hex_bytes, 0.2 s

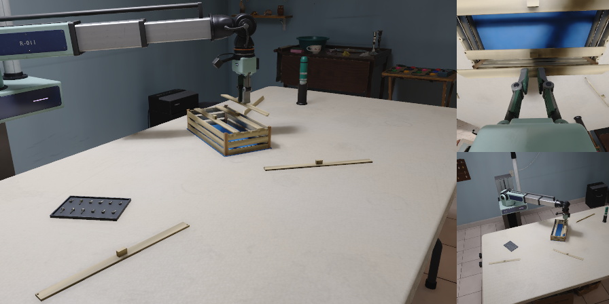R 49 320 1370, 1 100 0, -45 0 89, 17. Base. Camera 449, 0 35 94, 100 1 0

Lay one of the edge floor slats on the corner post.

7FA80089581580B80EE81800800800
